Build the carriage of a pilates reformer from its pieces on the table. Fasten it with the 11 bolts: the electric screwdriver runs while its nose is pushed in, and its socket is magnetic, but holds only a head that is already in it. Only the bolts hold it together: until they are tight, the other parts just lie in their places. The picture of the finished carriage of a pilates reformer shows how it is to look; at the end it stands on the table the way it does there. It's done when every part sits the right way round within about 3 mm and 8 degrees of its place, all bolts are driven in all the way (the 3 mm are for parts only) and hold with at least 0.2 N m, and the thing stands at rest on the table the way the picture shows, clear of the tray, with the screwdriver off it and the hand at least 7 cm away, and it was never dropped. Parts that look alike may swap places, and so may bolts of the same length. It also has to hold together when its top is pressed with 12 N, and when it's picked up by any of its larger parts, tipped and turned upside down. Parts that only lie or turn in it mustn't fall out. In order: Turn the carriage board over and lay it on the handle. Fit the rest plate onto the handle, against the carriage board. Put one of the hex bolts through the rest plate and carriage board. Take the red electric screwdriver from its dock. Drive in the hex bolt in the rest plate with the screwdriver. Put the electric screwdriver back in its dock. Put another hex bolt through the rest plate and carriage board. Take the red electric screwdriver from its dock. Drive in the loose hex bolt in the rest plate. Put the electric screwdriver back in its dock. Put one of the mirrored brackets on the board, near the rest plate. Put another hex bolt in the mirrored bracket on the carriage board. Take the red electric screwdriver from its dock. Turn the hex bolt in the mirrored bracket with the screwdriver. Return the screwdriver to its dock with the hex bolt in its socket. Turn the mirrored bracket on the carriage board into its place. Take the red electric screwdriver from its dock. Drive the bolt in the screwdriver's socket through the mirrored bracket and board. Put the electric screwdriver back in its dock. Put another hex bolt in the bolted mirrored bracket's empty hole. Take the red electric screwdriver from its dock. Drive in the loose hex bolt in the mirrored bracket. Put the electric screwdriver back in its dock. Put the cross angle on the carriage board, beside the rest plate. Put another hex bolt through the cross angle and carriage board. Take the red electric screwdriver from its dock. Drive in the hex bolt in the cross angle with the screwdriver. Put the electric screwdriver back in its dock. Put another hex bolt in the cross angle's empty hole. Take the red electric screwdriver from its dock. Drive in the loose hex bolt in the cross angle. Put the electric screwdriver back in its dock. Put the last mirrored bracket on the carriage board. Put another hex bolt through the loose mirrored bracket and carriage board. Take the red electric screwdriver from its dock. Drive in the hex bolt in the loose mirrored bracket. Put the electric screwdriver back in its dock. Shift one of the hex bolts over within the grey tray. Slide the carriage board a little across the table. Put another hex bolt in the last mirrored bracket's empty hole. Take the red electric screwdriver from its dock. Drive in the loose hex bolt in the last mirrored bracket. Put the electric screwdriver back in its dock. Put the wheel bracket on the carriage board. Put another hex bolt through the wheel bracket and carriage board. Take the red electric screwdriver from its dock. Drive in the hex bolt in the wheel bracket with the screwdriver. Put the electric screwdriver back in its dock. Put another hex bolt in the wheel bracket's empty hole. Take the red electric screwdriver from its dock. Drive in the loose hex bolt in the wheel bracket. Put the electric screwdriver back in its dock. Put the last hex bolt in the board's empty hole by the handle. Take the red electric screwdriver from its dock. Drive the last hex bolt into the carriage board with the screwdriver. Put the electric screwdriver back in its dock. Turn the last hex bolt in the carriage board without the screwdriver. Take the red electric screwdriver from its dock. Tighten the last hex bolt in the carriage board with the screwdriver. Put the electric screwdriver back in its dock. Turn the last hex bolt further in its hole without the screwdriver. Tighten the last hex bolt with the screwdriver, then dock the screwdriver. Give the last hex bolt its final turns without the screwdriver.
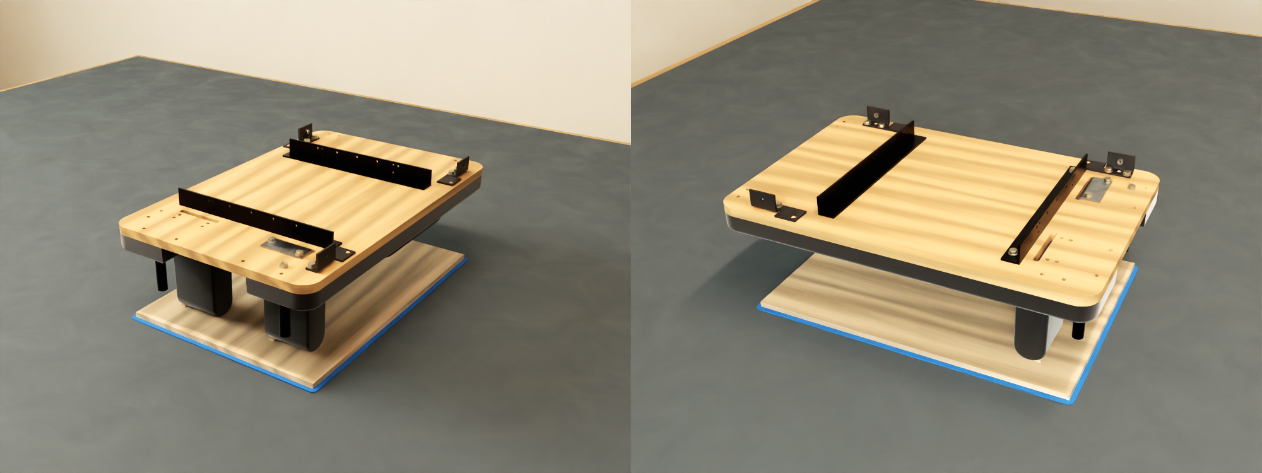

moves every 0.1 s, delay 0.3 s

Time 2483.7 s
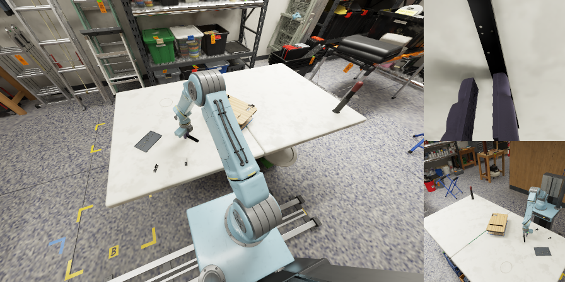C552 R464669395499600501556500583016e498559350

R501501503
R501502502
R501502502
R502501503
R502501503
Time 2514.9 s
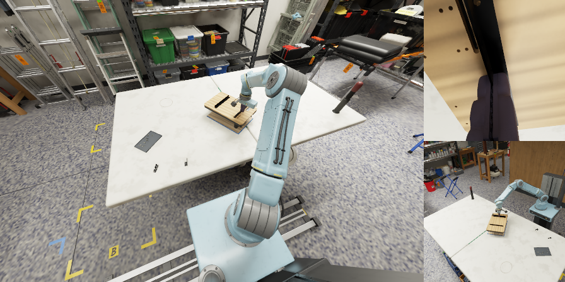C552 R552646427499600499424500565000e561560355

hold
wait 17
R500502500
R500503500
R500503500
hold
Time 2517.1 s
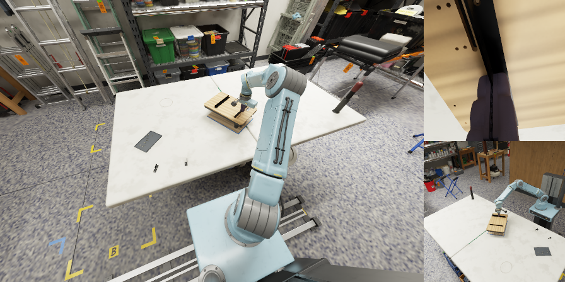C552 R552646428499600499424500565000e561560355

hold
hold
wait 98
R500500500500500500514
R500500500500500500503
hold
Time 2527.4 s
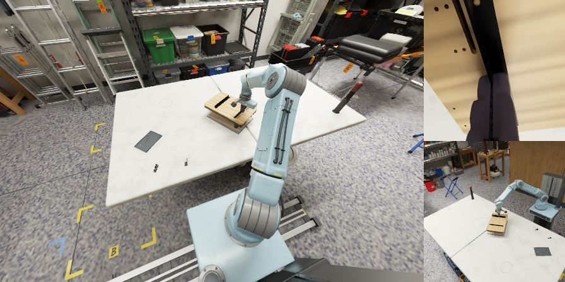C552 R552647428499600499424500565000e561561355

R499500500
hold
R499498500
R498496501
R498491501
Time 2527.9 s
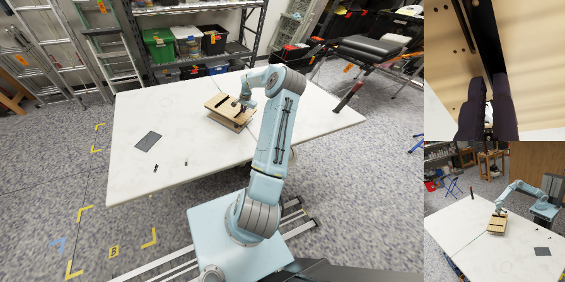C552 R551647428499600499424500565008e561561355

R499487500
R500486500
R500489500
R500494500
hold
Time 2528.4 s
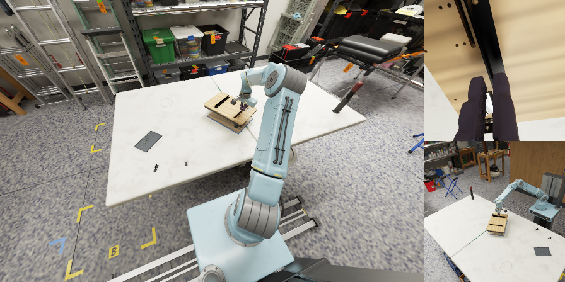C552 R551643428500600500424500565008e560559355

hold
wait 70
R499496500
R497490499500498499506
R490491498500492496500
R481497496499485493500
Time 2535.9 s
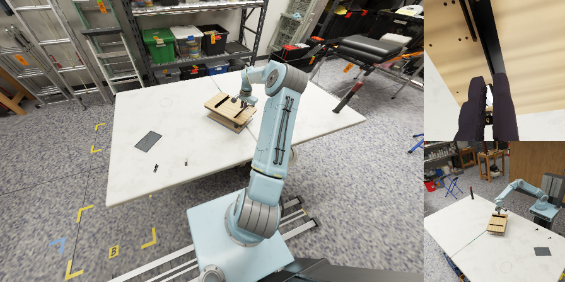C552 R551640428499600499424500565008e560558354

R471502495498479491497
R465503494498474489500
R462504493496471488500
R461504492495470488500e469501504
R461505492493471488500
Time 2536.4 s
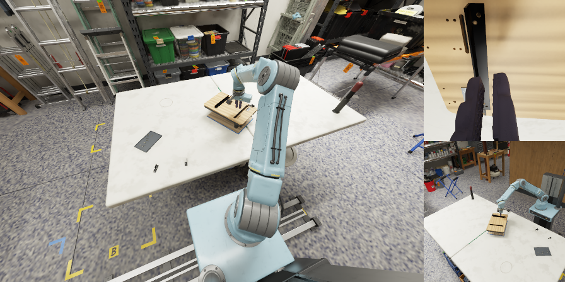C552 R541638426511599499410510543011e553555354

R461505492492471487500
R460505493491471487500
R462505494489473487500
R461505493488473487500
R460504492487473487500
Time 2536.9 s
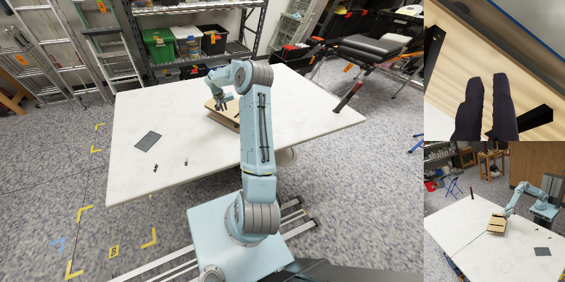C552 R520640422534594500407534486011e535556356

R461503492485474487500
R459504493484475487500e459521502
R460504493483476487500
R459503492482476487500
R458504491481477487500
